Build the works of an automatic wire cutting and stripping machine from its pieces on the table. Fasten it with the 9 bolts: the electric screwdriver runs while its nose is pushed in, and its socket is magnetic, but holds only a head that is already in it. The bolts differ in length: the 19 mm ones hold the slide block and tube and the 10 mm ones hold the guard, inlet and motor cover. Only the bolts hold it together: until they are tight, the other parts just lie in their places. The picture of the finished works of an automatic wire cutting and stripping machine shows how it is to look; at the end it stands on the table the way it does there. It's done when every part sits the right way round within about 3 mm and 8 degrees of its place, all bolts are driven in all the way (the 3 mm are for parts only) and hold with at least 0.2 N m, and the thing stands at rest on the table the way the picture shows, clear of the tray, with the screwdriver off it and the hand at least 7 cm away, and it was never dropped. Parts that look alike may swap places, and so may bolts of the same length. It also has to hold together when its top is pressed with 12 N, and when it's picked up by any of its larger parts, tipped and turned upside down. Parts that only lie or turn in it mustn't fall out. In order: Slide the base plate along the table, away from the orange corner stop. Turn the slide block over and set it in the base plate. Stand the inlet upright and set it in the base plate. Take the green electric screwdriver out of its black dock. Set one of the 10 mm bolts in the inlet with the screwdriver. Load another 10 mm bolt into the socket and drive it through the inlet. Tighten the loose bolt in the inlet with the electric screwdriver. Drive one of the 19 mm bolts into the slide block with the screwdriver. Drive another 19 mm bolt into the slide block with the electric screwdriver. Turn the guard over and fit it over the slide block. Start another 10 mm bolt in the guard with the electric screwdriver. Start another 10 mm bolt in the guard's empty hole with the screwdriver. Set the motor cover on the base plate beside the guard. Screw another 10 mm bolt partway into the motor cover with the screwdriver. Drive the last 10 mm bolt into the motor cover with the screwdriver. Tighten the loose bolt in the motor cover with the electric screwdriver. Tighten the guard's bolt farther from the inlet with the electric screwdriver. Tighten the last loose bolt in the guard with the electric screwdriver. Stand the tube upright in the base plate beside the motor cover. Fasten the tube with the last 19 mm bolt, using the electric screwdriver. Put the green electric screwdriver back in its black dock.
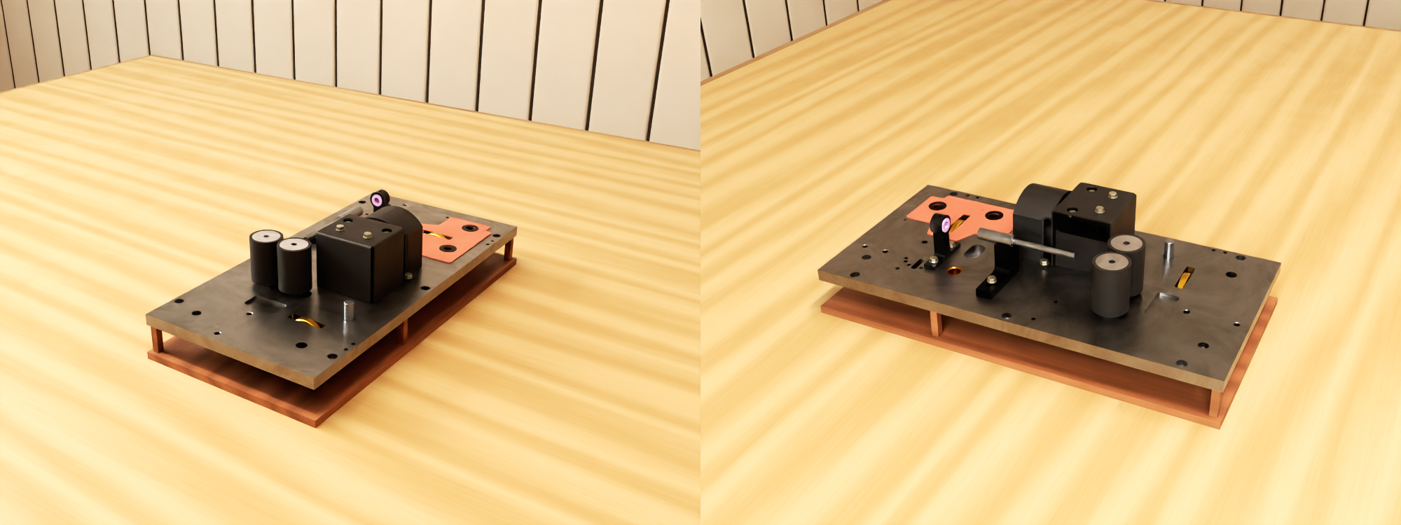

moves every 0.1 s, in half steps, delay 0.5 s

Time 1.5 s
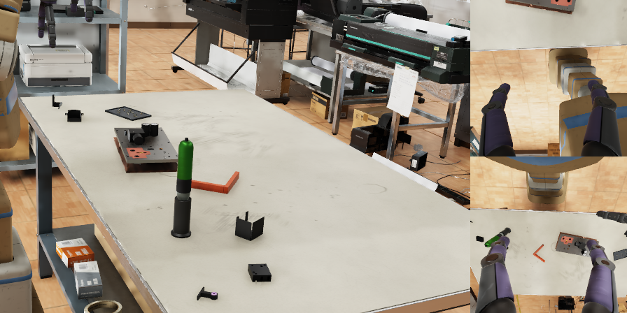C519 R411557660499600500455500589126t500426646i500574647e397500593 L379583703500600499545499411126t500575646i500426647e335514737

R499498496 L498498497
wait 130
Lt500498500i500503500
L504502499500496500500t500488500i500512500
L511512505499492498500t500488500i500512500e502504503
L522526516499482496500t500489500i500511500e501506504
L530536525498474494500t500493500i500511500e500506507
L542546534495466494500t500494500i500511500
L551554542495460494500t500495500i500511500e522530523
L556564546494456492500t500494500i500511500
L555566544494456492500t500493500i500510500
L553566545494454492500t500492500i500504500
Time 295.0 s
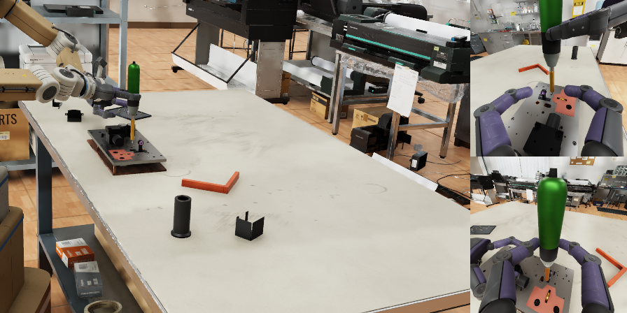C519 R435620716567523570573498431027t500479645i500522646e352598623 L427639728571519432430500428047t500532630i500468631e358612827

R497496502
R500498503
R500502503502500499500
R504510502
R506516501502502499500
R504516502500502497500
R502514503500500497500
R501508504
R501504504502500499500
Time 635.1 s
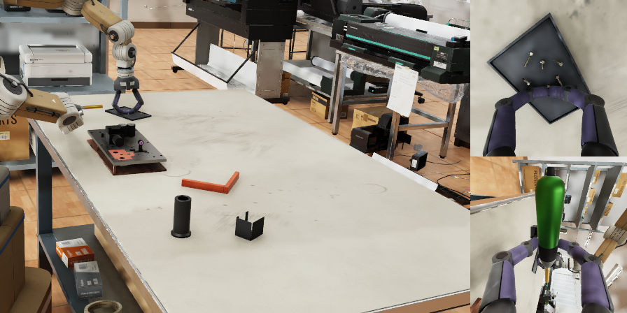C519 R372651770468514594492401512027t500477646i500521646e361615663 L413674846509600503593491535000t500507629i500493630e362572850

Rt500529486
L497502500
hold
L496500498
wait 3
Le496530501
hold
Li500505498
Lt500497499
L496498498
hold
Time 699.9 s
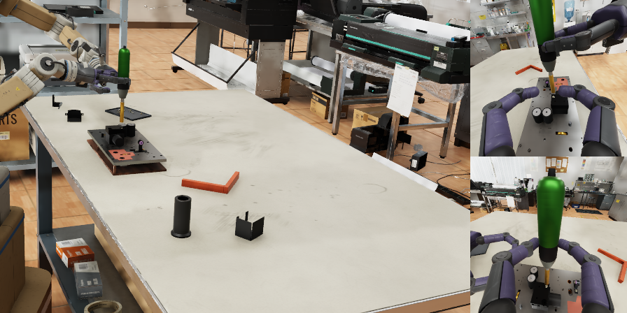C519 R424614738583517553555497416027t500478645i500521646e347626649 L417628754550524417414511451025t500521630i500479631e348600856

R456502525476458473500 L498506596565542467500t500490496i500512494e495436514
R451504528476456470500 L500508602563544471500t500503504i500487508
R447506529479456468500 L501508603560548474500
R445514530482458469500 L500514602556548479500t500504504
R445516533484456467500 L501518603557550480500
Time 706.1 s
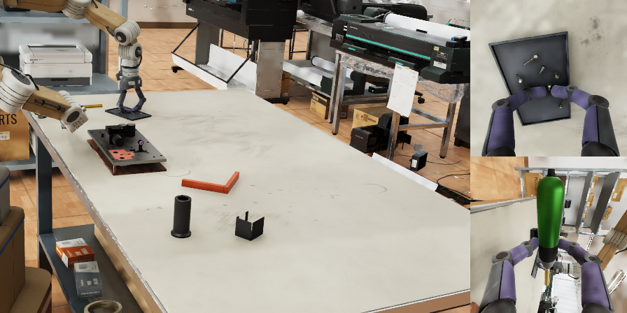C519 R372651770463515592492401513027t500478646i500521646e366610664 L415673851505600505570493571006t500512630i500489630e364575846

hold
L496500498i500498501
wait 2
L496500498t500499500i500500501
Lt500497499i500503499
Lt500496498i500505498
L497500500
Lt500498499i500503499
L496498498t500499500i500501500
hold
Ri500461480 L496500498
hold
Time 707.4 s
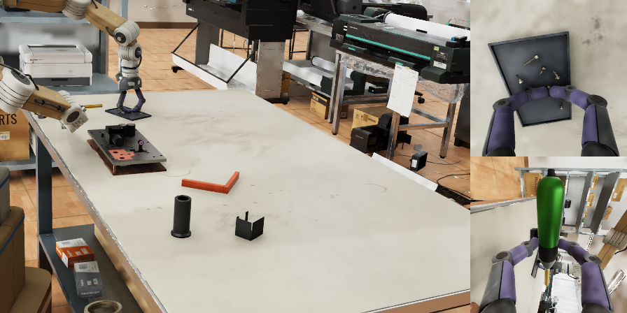C519 R372651771463515592492401513027t500478646i500521646e366610664 L415674851505600505570493571000t500509628i500492628e364576846

Li500501501
L496500498500500503500
L494500495498500504500
L491500494495500506500t500500501
L490500493493500508500i500500501
L490500493495500506500i500499501
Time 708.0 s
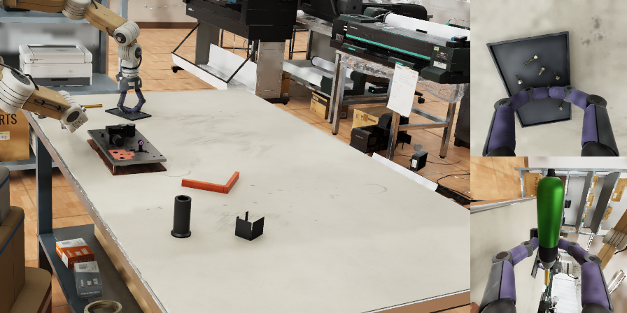C519 R371651770463515592492401513027t500478646i500521646e366610664 L415674851505600505570493571000t500508628i500493627e364576846

Li500499501
L492500496498502501500t500499501i500501500
hold
Li500502500
hold
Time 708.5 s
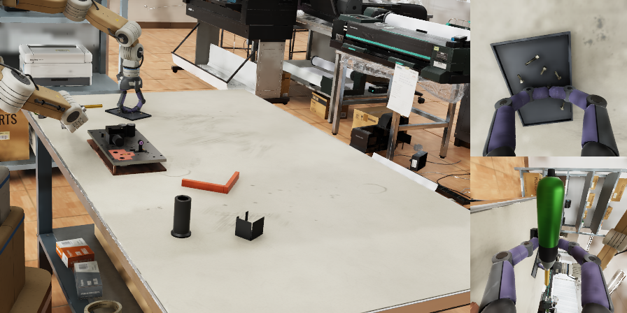C519 R372651771463515592492401513027t500478646i500521646e366610664 L415674851501600502570498572000t500509628i500494628e365577843

L495498496i500502499
Lt500499500
L495500496i500502499
hold
hold
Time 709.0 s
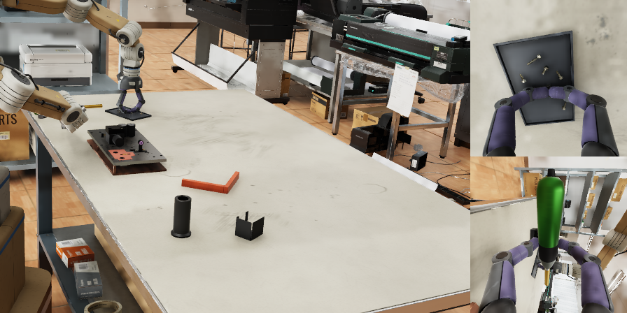C519 R372651770463515592492401513027t500478646i500521646e366610664 L414674850500600500570500571000t500508628i500494628e366577843

hold
Lt500499501
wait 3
Rt500529486
Ri500462480 Le503534483
L493498498
L489496498t500499500i500503499
L492492499
L492488499
L493486498t500498499i500504498
Lt500497499
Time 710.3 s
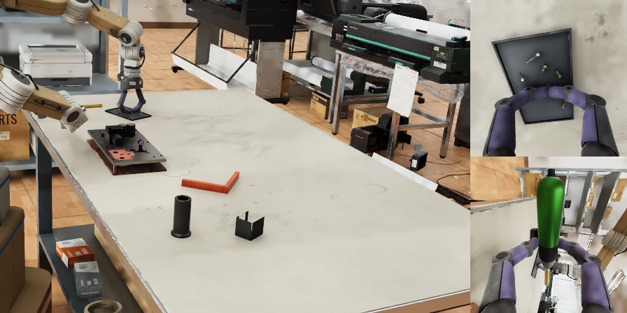C519 R371651770463515592492401513027t500478645i500521646e366610664 L415674850500600500570500571000t500508628i500494628e366579842

hold
Li500505497
hold
hold
hold
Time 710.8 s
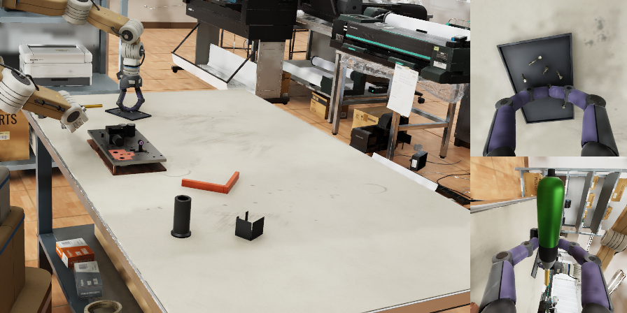C519 R372651771463515592492401513027t500478645i500521646e366610664 L414673850500600500570500571000t500508629i500494629e365580843

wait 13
Li500506496
hold
hold
hold
hold
hold
L495492496t500498500
L495486496500498500500
L495474496500494500500
L494462492500488500500t500497499
L490448480500476500500t500496497i500503499
L488436467500464500500t500496498e493460518
L498506504500506500500
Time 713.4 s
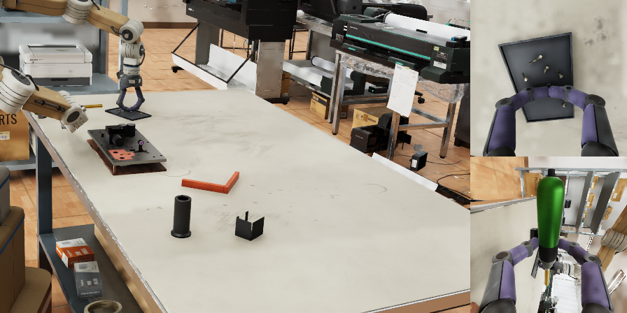C519 R372651771463515592492401513027t500478645i500521646e366610664 L414672850500600500570500571000t500507629i500494629e365579843

hold
L499524513500516500500i500504498
hold
hold
hold
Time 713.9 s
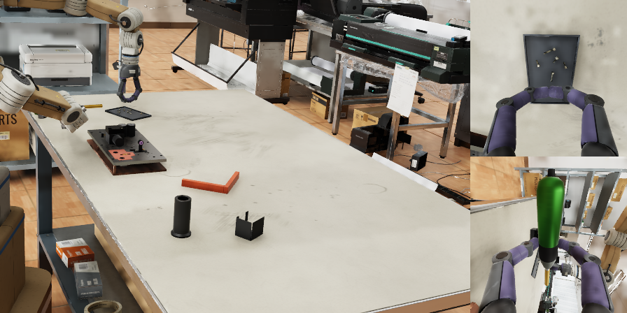C519 R372651771463515592492401513027t500478645i500521646e366610664 L413661846500600500557500582000t500506629i500495629e363573848

hold
hold
hold
hold
L495496496
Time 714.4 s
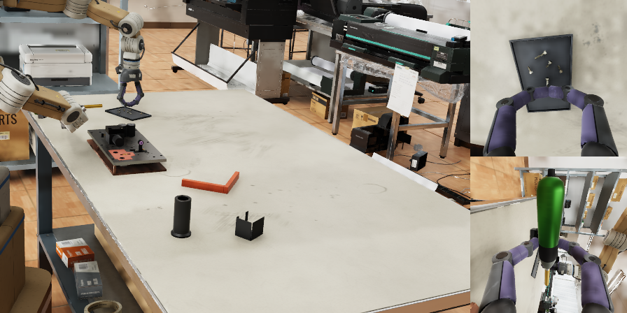C519 R371651770463515592492401513027t500478645i500521646e366610664 L414667849500600500566500575000t500506629i500495629e364575846

hold
L491486491502496499500
L489460478502480499500
L487434462500462500500
L484420447500448500500e498452507
Re501500504 L480422435501442502500e500442500
L475432424500438500500e501442494
Re503508498 L466450416500438503500e505456486
L472454407498436501500e510454473
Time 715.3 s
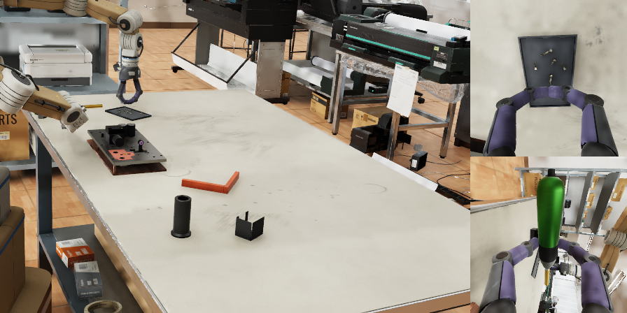C519 R372651771463515592492401513027t500478645i500521646e366610664 L413663847501600501559499581000t500506629i500495629e363573848

L471470402500436503500e518464460
L477476398498436501500e523468451
L479490397498438501500e526478441
L488510402498446501500
L497522411498458501500
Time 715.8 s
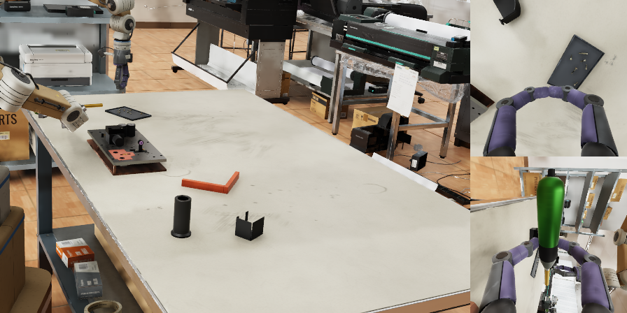C519 R371651770463515592492401513027t500478645i500521646e366610664 L408646829501600502510498599000t500506629i500495629e362560850

L505528425498472501500
L506532444498484501500e523522446
L510526466
L509518479
hold
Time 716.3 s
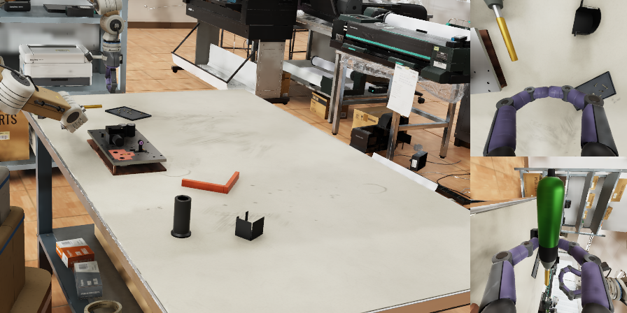C519 R371651770463515592492401513027t500478645i500521646e366611664 L404645804500600502459498591000t500506629i500495629e367554838

hold
hold
hold
hold
hold
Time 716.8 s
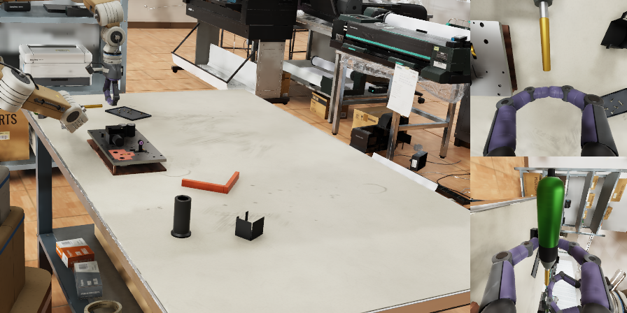C519 R372651770463515592492401513027t500478645i500521646e365610664 L407652793498600501450498587000t500506629i500495629e372559827

hold
hold
hold
hold
hold
hold
hold
hold
hold
hold
Ri500462481
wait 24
Lt500502500i500499500
Lt500507500i500494501
Lt500509501i500491502
hold
Li500495501
Lt500501500
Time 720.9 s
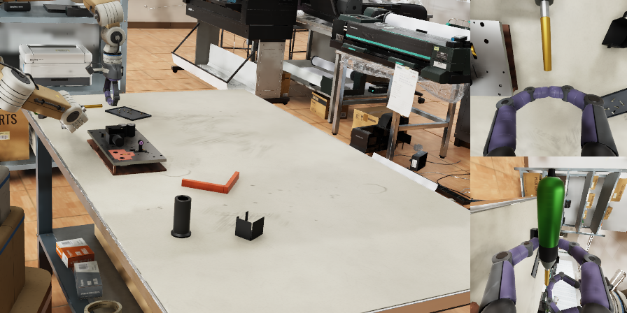C519 R372651770463515592492401513027t500478645i500521646e365610664 L407652793499600501450499587000t500506629i500495629e372559827

hold
hold
hold
hold
hold
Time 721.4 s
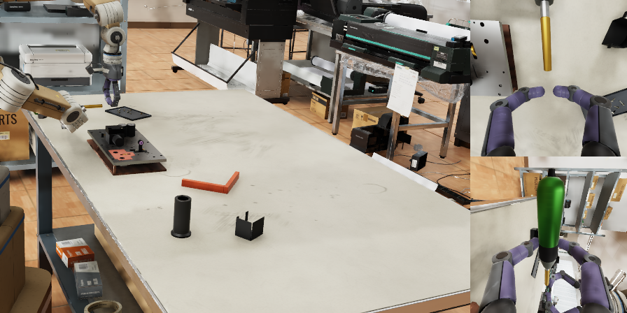C519 R372651770463515592492401513027t500478645i500521646e365610664 L407652793499600501450499587012t500515630i500486631e372559827

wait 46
L504494502t500511500i500489499
L513490508502502499500t500519503i500477507
L524484512500506497500t500523511i500469515
L535478517500508497500t500528515i500474514
L537478517499508498500t500521512i500483508
L531482515t500513505i500490503
L519488509502504499500i500495501
L507492502
hold
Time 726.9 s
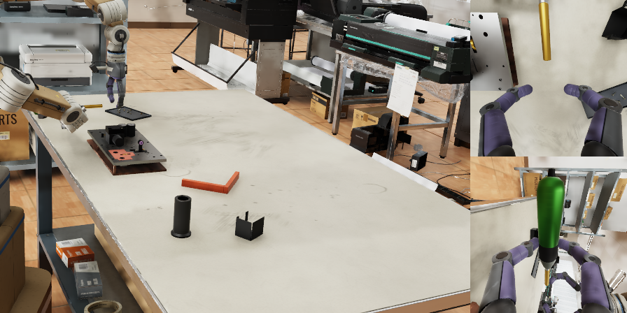C519 R372651770463515592492401513027t500478645i500521646e365610664 L411650795500600501452499588058t500536638i500461642e372558826

hold
hold
hold
hold
hold
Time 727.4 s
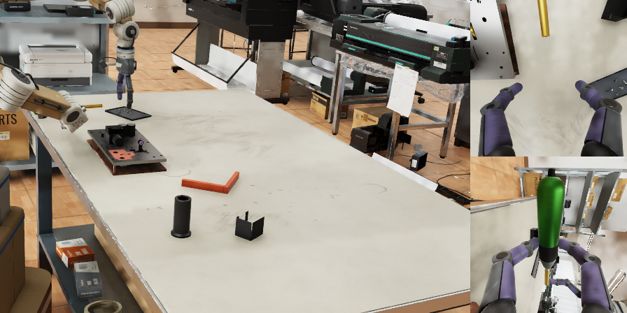C519 R372651770463515592492401513027t500478645i500521646e365610664 L417647797500600501456499590089t500553646i500447647e373557822

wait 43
R498488497500502503500 L494492499500506500500
R500474493498506507500 L493484498500516500500
R504454485495512514500 L492472493500534500500
R507436475494518522500 L492462486500550500500
R514422465491524531500 L491458477500568500500
R521412457490528537500 L489460471500580500500
R525414450492530540500 L486474468500584500500
R526416444492534543500 L485488466500588500500e498476470
R532424439495534544500 L485506466500588500500
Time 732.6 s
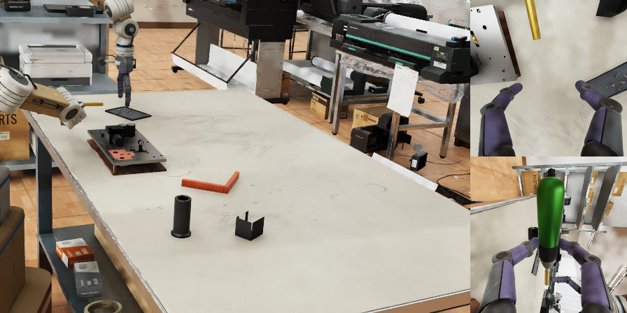C519 R372646769466515593498401516027t500478645i500521646e365609660 L416644797500600501467499594089t500553646i500447647e372555823

R542428435497534544500 L488520467500588500500
R546438431500534544500e478474442 L490532473498580501500e510524476
R548446430503534545500 L492538479500570500500
R547452429506534545500 L492534486500554500500e509532489
R544458428506534545500i500461480 L492526493500538500500
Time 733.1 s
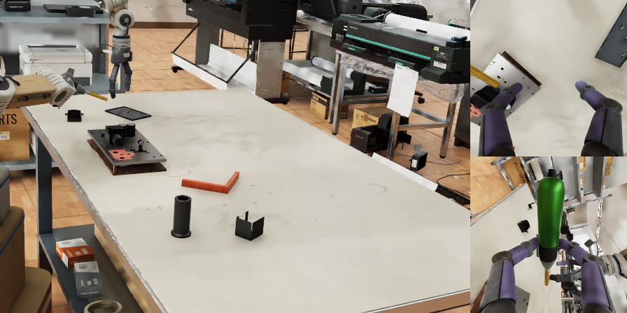C519 R379626758486517598534408521027t500478645i500522646e360608641 L414637790501600501534499594089t500553646i500447647e371547819

R542466432507534544500 L496514498499520498500
R542476432512534543500 L497504500
R538484437513534542500
R534488441515534541500
R531490448517534540500
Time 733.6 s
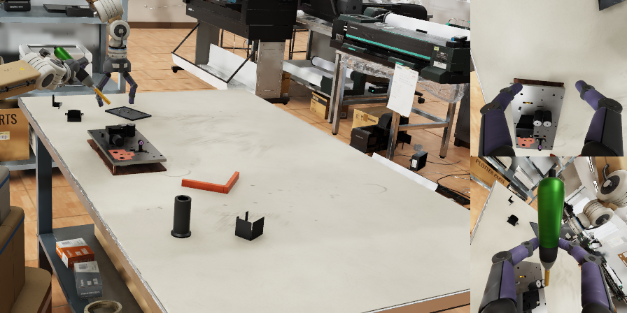C519 R391612740510516598571430505027t500478645i500522646e353602625 L413645783500600500585500552089t500553646i500447647e372550813

R531492455518534539500
R529494462520532537500
R520498470518528531500
R511498482514522522500e490498493
R505498489511514515500
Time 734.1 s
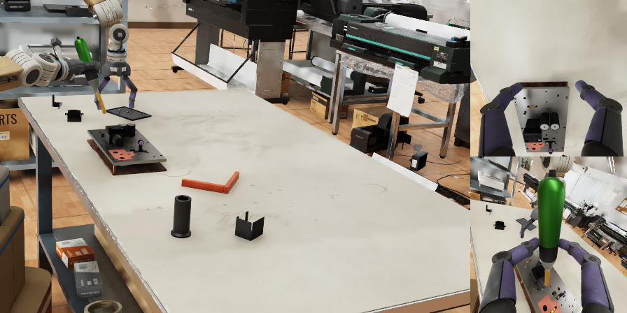C519 R403606723533516593589463475027t500478645i500522646e343598615 L412647782501600500590499545089t500553646i500447647e373552813

R500496497506508508500i500460479
hold
R497496502
hold
hold
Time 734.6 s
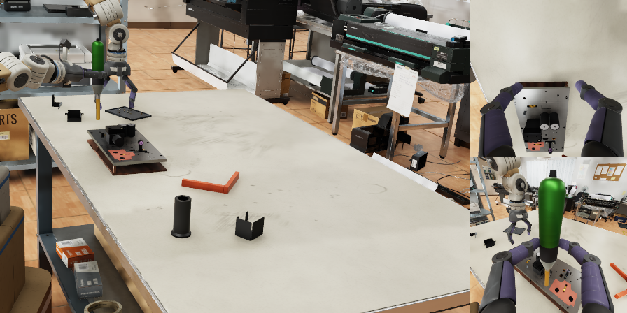C519 R411606713552515584585496448027t500479645i500522646e338598611 L412647783501600500589499545089t500553646i500447647e373552813

hold
hold
hold
hold
hold
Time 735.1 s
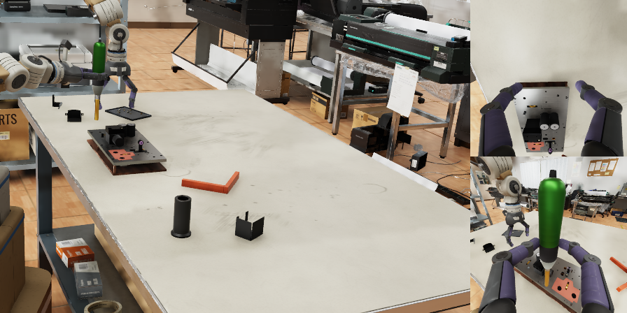C519 R411606712554515583584501445027t500479645i500522646e337598610 L412647783501600500589499545089t500553646i500447647e373552813

hold
hold
hold
hold
hold
hold
hold
hold
hold
hold
hold
hold
hold
hold
hold
hold
hold
hold
Rt500527487
hold
hold
hold
hold
hold
hold
Ri500460478
hold
hold
hold
hold
hold
hold
hold
hold
hold
hold
hold
hold
hold
hold
hold
hold
hold
hold
hold
hold
hold
hold
hold
hold
hold
Rt500527488
hold
hold
hold
hold
hold
hold
hold
hold
hold
hold
hold
Ri500459478
hold
hold
hold
hold
hold
hold
hold
hold
hold
Ri500459477
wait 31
Rt500526488
hold
hold
hold
hold
hold
hold
hold
hold
hold
hold
hold
hold
hold
hold
hold
Ri500459476
hold
hold
Ri500459477
hold
hold
hold
hold
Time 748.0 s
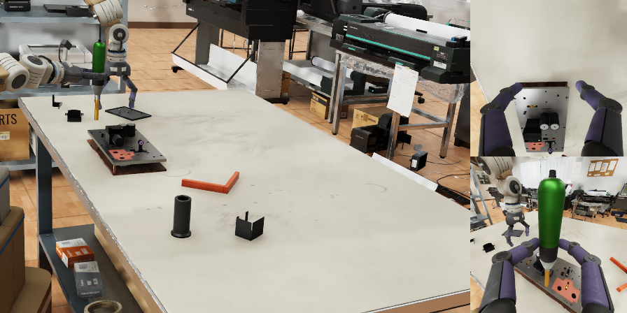C519 R411606712554515583584501445027t500478645i500522646e337598610 L412647783501600500589499545089t500553646i500447647e373552813

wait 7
Lt500495500i500502500
R496494505498498497500 L497500510t500486495i500512496
R493494508494494492500 L497502522500498500500t500486492i500512495
R488494514491486484500 L497506544500494500500t500491494i500513490
R483496520486478478500 L500510567500490500500t500494494i500513487e499518546
R478498531483472470500 L498516586498488501500t500489491i500512489
R473498544481468464500 L496522597498486501500i500511494
R467502554481466460500 L496524602500484500500t500494494i500509498
R465502558484464457500 L497524604501484502500t500498498i500513499e486532559
R462506560487464458500 L498524603500484500500t500498499i500512499
